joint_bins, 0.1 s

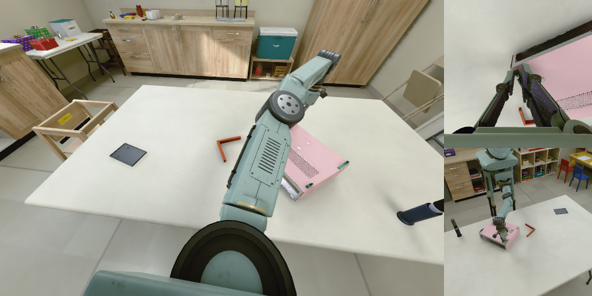R joints 9 104 108 30 73 98 42, 866 -259 128, -2 11 -99, -98 -19 0, 13. Torso joints 606. Base. Camera 233 11 573, 65 9 -75, 13 -99 0

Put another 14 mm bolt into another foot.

128 128 128 128 128 128 128 42 128 128 128 128
